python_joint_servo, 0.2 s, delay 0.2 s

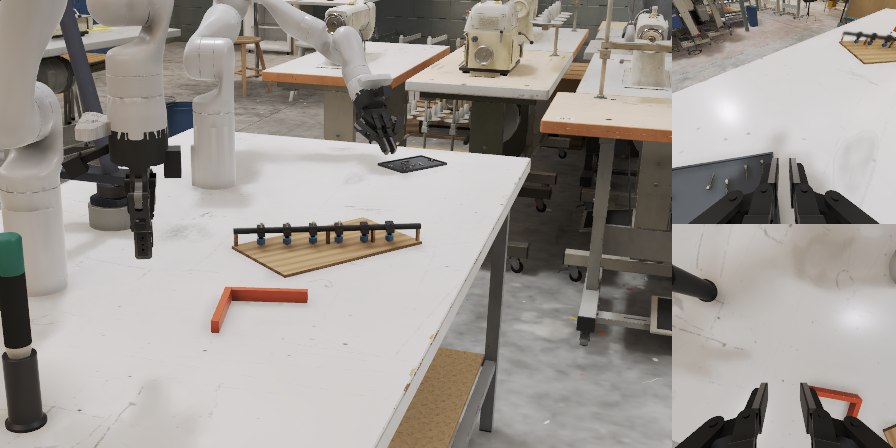R joints 3 15 37 121 -12 48 68, 348 -481 931, 0 0 -100, -45 89 -1, 34. L joints -106 77 -69 103 29 47 81, 390 602 825, 53 -51 -68, -69 -73 0, 11. Camera 946 -1485 1326, -30 90 -31, 95 32 1
right.servo_j([0.047, 0.254, 0.647, 2.115, -0.208, 0.830, 1.195])
right.gripper.move(0.034)
left.servo_j([-1.857, 1.338, -1.212, 1.793, 0.501, 0.817, 1.419])
left.gripper.move(0.011)

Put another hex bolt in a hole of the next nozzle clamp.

right.servo_j([0.048, 0.253, 0.647, 2.115, -0.206, 0.830, 1.193])
left.servo_j([-1.972, 1.496, -1.233, 1.657, 0.461, 0.842, 1.505])
